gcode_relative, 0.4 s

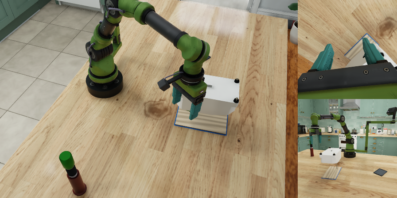R 419 -227 255, -2 -3 -100, -83 56 0, 70. Camera 497 -789 904, -22 63 -74, 94 34 0

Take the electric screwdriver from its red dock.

G91 G1 X-70.3 Y-65.4 Z-7.8 A-15.8 B10.4 C-3.8 S69.8
